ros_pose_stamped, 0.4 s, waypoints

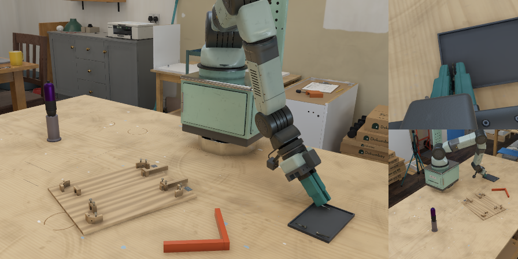R 220 394 24, 8 66 -74, 99 -12 0, 10. Camera 1095 613 485, -78 -53 -33, -57 82 2
pose: {position: {x: 0.2195, y: 0.3938, z: 0.0244}, orientation: {x: -0.700, y: -0.617, z: -0.267, w: 0.239}}
gripper: {position: 0.0101}

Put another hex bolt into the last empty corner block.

pose: {position: {x: 0.2218, y: 0.3937, z: 0.0234}, orientation: {x: -0.700, y: -0.618, z: -0.268, w: 0.237}}
